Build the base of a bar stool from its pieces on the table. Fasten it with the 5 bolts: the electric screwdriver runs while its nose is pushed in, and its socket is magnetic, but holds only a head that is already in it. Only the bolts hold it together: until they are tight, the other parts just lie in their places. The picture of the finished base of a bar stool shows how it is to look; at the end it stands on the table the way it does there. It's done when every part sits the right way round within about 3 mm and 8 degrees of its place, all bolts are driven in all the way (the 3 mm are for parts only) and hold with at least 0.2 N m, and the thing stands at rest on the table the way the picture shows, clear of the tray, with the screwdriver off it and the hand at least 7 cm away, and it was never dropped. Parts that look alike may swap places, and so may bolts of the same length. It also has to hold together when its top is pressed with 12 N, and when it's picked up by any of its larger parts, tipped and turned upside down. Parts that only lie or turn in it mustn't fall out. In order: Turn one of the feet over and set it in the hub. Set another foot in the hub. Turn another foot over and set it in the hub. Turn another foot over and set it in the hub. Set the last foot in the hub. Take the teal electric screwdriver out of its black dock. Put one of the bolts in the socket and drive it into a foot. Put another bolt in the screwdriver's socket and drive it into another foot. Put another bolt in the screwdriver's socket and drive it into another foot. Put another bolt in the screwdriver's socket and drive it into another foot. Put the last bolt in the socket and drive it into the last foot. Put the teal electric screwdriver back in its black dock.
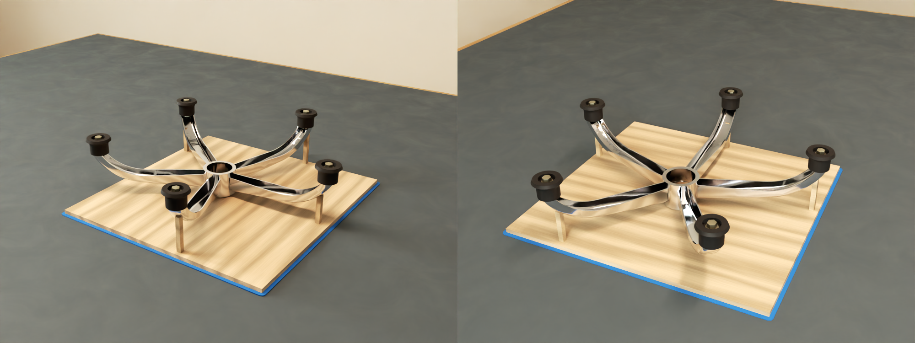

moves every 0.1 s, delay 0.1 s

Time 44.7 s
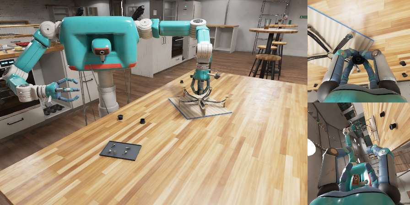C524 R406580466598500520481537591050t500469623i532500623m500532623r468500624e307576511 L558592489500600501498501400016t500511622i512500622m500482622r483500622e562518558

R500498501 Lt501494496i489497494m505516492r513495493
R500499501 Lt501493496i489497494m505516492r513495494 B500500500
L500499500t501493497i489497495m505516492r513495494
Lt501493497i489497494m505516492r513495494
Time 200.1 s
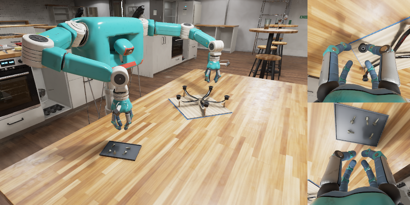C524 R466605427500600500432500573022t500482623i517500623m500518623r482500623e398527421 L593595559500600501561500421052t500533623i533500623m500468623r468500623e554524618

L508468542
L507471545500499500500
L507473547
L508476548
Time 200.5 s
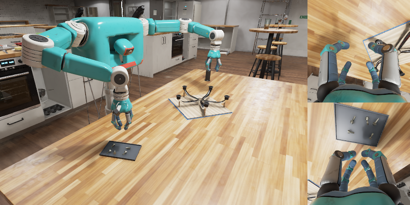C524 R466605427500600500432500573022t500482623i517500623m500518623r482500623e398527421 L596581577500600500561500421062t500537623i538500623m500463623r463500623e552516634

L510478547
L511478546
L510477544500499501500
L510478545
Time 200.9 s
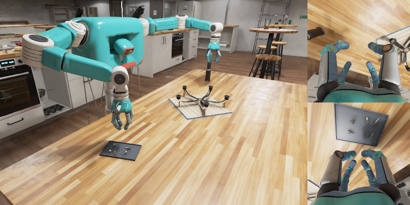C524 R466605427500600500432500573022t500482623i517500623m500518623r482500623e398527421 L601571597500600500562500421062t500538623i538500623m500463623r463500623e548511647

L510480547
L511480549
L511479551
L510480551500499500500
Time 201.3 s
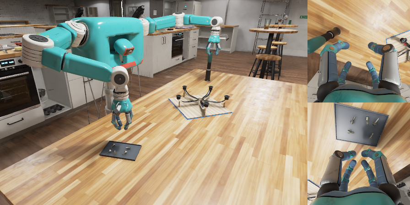C524 R466605427500600500432500573022t500482623i517500623m500518623r482500623e398527421 L605563618499600500562500422062t500538623i538500623m500463623r463500623e543507654

L509481551
L509485548
L510490542
L508495531
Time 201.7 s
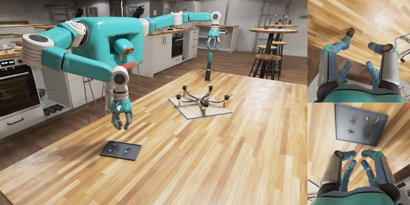C524 R466605427500600500432500573022t500482623i517500623m500518623r482500623e398527421 L610555640499600500563500422062t500538623i538500623m500463623r463500623e540505658

L505499519
L502500510
hold
hold
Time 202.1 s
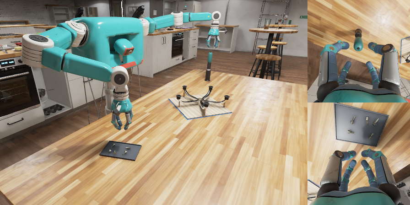C524 R466605427500600500432500573022t500482623i517500623m500518623r482500623e398527421 L612555650499600500563500422062t500538623i538500623m500463623r463500623e541506658

hold
hold
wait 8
L499502501
L499507501
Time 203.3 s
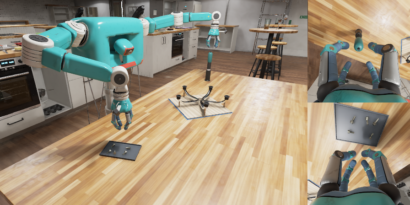C524 R466605427500600500432500573022t500482623i517500623m500518623r482500623e398527421 L612555650499600500563501422062t500538623i538500623m500463623r463500623e541506658

L499515501500500499500
L498524500
L498529500
L499532500e501508500
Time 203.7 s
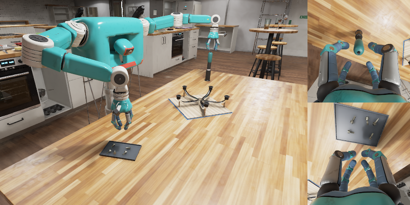C524 R466605427500600500432500573022t500482623i517500623m500518623r482500623e398527421 L612562650500600500563500422062t500538623i538500623m500463623r463500623e540508659

L499532500
L498529500
L498523501
L498515501
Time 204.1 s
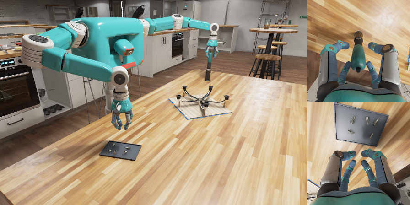C524 R466605427500600500432500573022t500482623i517500623m500518623r482500623e398528421 L612577650500600500563500422062t500538623i538500623m500463623r463500623e541512659

L499507500
L499502500
hold
hold
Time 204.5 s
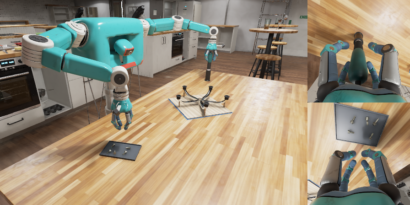C524 R466605427500600500432500573022t500482623i517500623m500518623r482500623e398528421 L612582650500600500563500422062t500538623i538500623m500463623r463500623e541514659

hold
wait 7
L500499501
L500501501
L500503501
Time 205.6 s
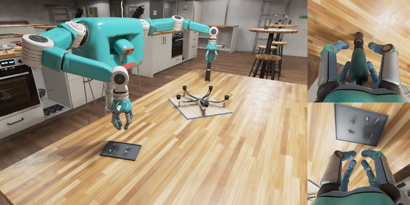C524 R466605427500600500432500573022t500482623i517500623m500518623r482500623e398528421 L612582650500600500563500422062t500538623i538500623m500463623r463500623e541514659

L500504500
L500504500
L500503500
L500504501
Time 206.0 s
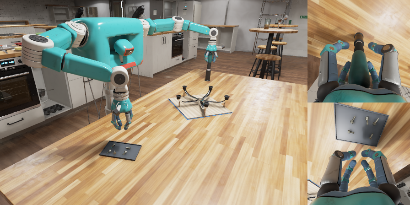C524 R466605427500600500432500573022t500482623i517500623m500518623r482500623e398528421 L612584650500600500563500422062t500538623i538500623m500463623r463500623e541515659

L499504501
L499503501
L499498501
hold
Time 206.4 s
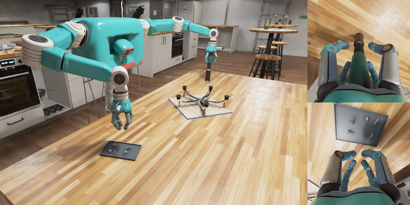C524 R466605427500600500432500573022t500482623i517500623m500518623r482500623e398528421 L612585650500600500563500422062t500538623i538500623m500463623r463500623e542516658

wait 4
L500499500
Lt500495500i495500500m500505500r505500500
hold
Lt500495500m500505500r505500500
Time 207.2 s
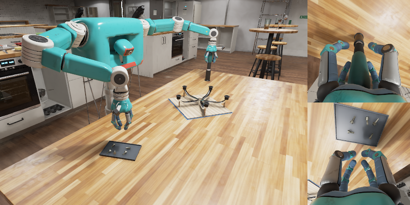C524 R466605427500600500432500573022t500482623i517500623m500518623r482500623e398528421 L612585650500600500563500422060t500537623i537500623m500463623r463500623e542516658

Lt500495500i495500500m500505500r505500500
Lt500495500i495500500m500505500r505500500
Lt500495500m500505500r505500500
L499499501t500495500i495500500m500505500r505500500
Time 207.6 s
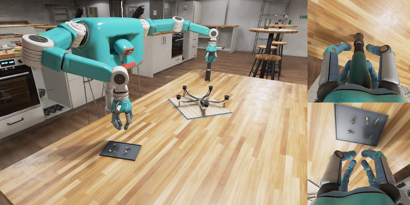C524 R466605427500600500432500573022t500482623i517500623m500518623r482500623e398528421 L612585650500600500563500422047t500530623i531500623m500469623r469500623e542516658

Lt500495500i496500500m500505500r505500500
Lt500495500i495500500m500505500r505500500
Lt500495500i495500500m500505500r505500500
Lt500495500i495500500m500505500r501500500
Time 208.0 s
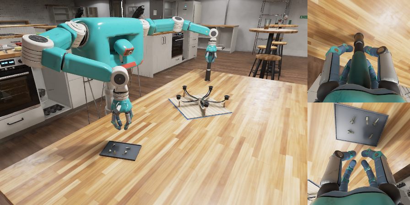C524 R466605427500600500432500573022t500482623i517500623m500518623r482500623e398528421 L612585650500600500563500422036t500524623i526500623m500475623r474500623e542516658

Lt500495500i495500500m500501500
Lt500495500i495500500
Lt500500499i495500500m500500499
Lt500500499i495500500
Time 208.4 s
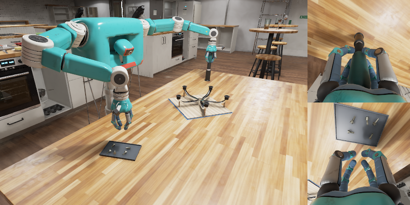C524 R466605427500600500432500573022t500482623i517500623m500518623r482500623e398528421 L612585650500600500563500422030t500519624i521500623m500476624r475500624e542516658

Li495500500
Lt500491497i491500496m500511496r511500496
Lt500483492i480500488m500523489r524500489
Lt500476486i470500478m500533481r533500480
Lm500532481r533500480
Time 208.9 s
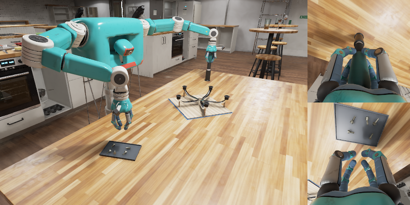C524 R466605427500600500432500573022t500482623i517500623m500518623r482500623e398528421 L612585650500600500563500422028t500518623i517500623m500477623r476500623e542516658

L499497500
L499493500
L499486500
L499475501
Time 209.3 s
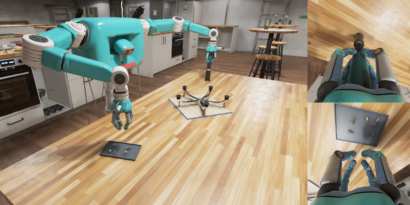C524 R466605427500600500432500573022t500482623i517500623m500518623r482500623e398528421 L612585650500600500563500422026t500517622i516500622m500478622r477500623e541516659

L499466501
L499461501
L499460501
L499463500
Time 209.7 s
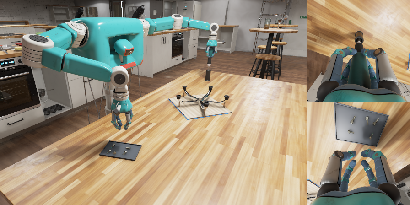C524 R466605427500600500432500573022t500482623i517500623m500518623r482500623e398528421 L612573650500600500563500422026t500517622i516500622m500478622r477500623e540511660

L500469499
L499477499
L499485499
L499491500
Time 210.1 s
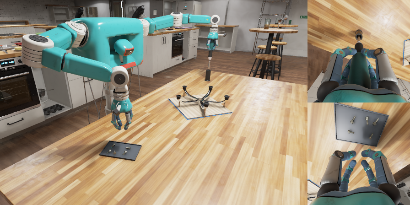C524 R466605427500600500432500573022t500482623i517500623m500518623r482500623e398528421 L612560650500600500563500422026t500517622i516500622m500478622r477500623e540507659

Lm499531481
Lm499531481
Lm499531481
Lm499531481
Lm499531481
Lm499531481
Lm499531481
Lm499531481
Lt500479487m499531481
Lm499531481
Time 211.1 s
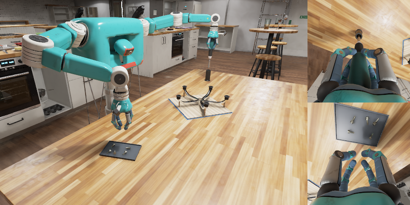C524 R466605427500600500432500573022t500482623i517500623m500518623r482500623e398528421 L612559650500600500563500422026t500517622i516500622m500478622r477500623e540506659

Lm499531481
Lm499531481
Lm499531481
Lm499531481
Lm499531481
Lm499531481
Lm499531481
Lm499531481
Lm499531481
Lm499531481
Lm499531481
Lm499531481
Lm499531481r532500480
Lm499531482
Lm498531482
Lm498531482
Lm498531481
Lm498531481
Lm498531482
Lt500479488m498531482
Lm498531482
Lm498531481
Lm498531481
Li471500479m498531481
Lm498531481
Lm498531481
Lm498531481
Lm498531481
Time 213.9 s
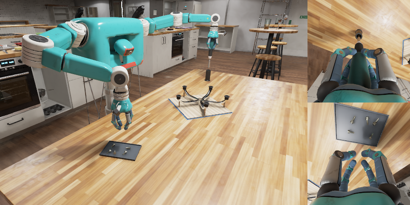C524 R466605427500600500432500573022t500482623i517500623m500518623r482500623e398528421 L612559650500600500563500422026t500517623i516500622m500478622r477500623e540506659

Lm498531481
Lm498531481
Lm498531481
Lm498531481
Lm498531481
Lm498531481
Lm498531481
Lm498531481
Lm498531481
Lm498531481
Lm498531481
Lm498531481
Lm497531481
Lm497531481
Lm497531481
Lm497531481
Lt499479488m497531481
Lt499479488m497531481
Lt499479488m497531481
Lm497531481
Lm497531481
Lm497531481
Lm497531481
Lm497531481
Lm497531481
Lm497531481
Lm497531481
Lm497531481r533500479
Lm497531481
Lm497531481
Lm497531481
Lt499479488m497531481
Lt499479488m497531481
Lt499479488m497531481
Lm497531481
Lm497531481
Lm497531481
Lm497531481
Lt499479487m497531481
Lt499479487m497531481
Lm497531481
Lt499480488m497531481
Lt499480488m497531481
Lt499479488m497531481
Lt499479488m497531481
Lt499479488m496531481
Lt499480488m496531481
Lt499480488m496531481
Lt499479487m496531481
Lt499479487m496531481
Lm496531481
R499498500500499500500 Lt499480488m496531481
R499497499500496500500 Lt499480488m496531481
R500496498500492500500 Lt499480488m496531481
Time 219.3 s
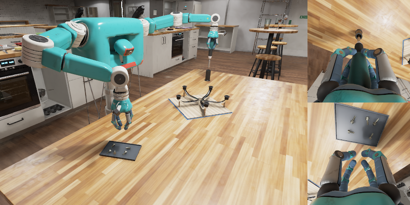C524 R466605427500600500431500572022t500482623i517500623m500518623r482500623e398528421 L612559650500600500563500422026t500517623i516500622m500478622r477500623e540506659

R501498495500484500500 Lm496531481
R501501493500476500500 Lm496531481
R501504490500469500500 Lm496531481
R502507488500464500500 Lm496531481
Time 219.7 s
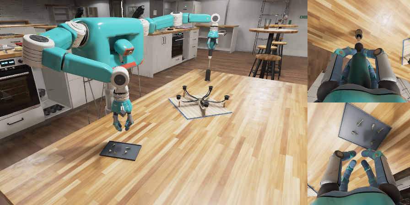C524 R467606425500600500413500550022t500482623i517500623m500518623r482500623e399528421 L612559650500600500563500422026t500517623i516500622m500478622r477500623e540506659

R501511487500462500500 Lm496531481r533500478
R500513488500462499500 Lm496531481
R500513489500462499500 Lt499480488i472500480m496531481
R501513490500464500500 Lm496531481
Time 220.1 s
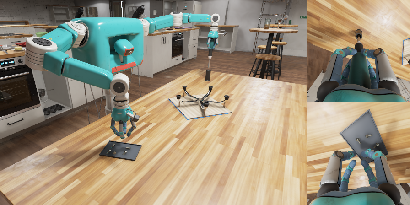C524 R467611419500600500400500495022t500482623i517500623m500518623r482500623e400530422 L612559650500600500563500422026t500517623i516500622m500478622r477500623e540506659

R502513491500470500500 Lm496531481
R502511493500477500500 Lt499480488m496531481
R501508496500485500500 Lt499480488m496531481
R500505498499492500500 Lt499480488m496531481
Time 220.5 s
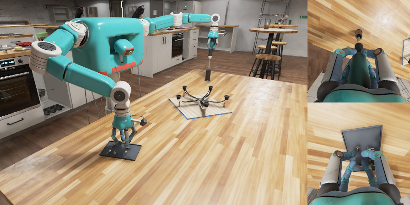C524 R469617415500600501411500455022t500482623i517500623m500518623r482500623e403533422 L612559650500600500563500422026t500517623i516500622m500478622r477500623e540506659

Lt499480488m496531481
Lt499480488m496531481
Lt499480488m496531481
Lt499480488m496531481
Lt499480488m496531481
Lt499480488m496531481
Lt499480488m496531481
Lt499480488m496531481
Lt499480488m496531481
Lt499480488m496531481
Lt499480488m496531481
Lt499480488m496531481
Lt499480488m496531481
Lt499480488m496531481
Lt499480488i472499480m496531481
Lt499480488i472499480m496531481r534499478
Lt499480488i472499480m496531481r534499478
Lt499480488i472499480m496531481r534499478
Lt499480488i472499480m496531481r534499478
Lt499480488i472499480m496531481r534499478
R500499500 Lt499480488i472499480m496531481r534499478
R502500500 Lt499480488i472499480m496531481r534499478
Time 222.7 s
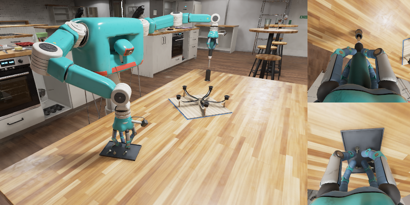C524 R469618415499600500413499451022t500482623i517500623m500518623r482500623e404534422 L612559650500600500563500422026t500517623i516500622m500478622r477500623e540506659

R503500500 Lt499480488i472499480m496531481r534499478
R504500500 Lt499480488i472499480m496531481r534499478
R504500500 Lt499480488i472499480m496531481r534499478
R504500500500501499500 Lt499480488i472499480m496531481r534499478
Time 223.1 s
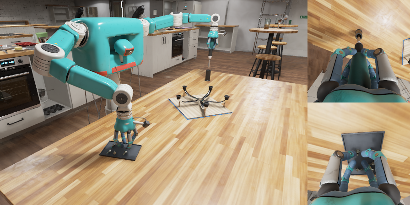C524 R470619415500600500413499451022t500482623i517500623m500518623r482500623e405535423 L612559650500600500563500422026t500517623i516500622m500478622r477500623e540506659

R504500500 Lt499480488i472499480m496531481r534499478
R504500500 Lt499480488i472499480m496531481r534499478
R505499499 Lt499480488i472499480m496531481r534499478
R504499499 Lt499480488i472499480m496531481r534499478
